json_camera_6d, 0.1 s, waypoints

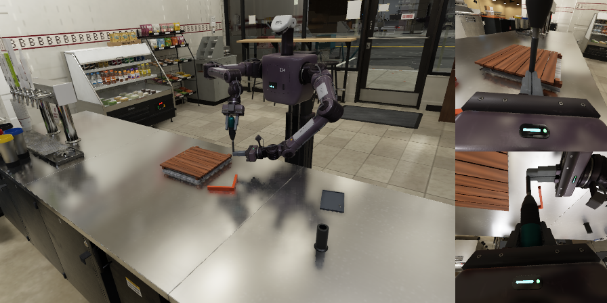R 18 -123 1482, -12 98 -16, 95 7 -29, 36. L 41 12 1555, -94 4 34, 30 -41 86, 0. Base. Camera 751, -6 -91 -42
{"right": {"position": [0.018, -0.123, 1.482], "rotation": [0.279, 0.184, 0.943, 0.953, 0.067, -0.295], "gripper": 0.036}, "left": {"position": [0.041, 0.012, 1.555], "rotation": [-0.179, -0.910, -0.375, 0.297, -0.413, 0.861], "gripper": 0.000}, "base": [0.000, 0.000, 0.000]}

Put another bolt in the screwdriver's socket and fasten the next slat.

{"right": {"position": [0.019, -0.121, 1.483], "rotation": [0.288, 0.177, 0.941, 0.950, 0.069, -0.304], "gripper": 0.026}, "left": {"position": [0.041, 0.011, 1.554], "rotation": [-0.180, -0.911, -0.371, 0.298, -0.410, 0.862], "gripper": 0.000}, "base": [0.000, 0.000, 0.000]}
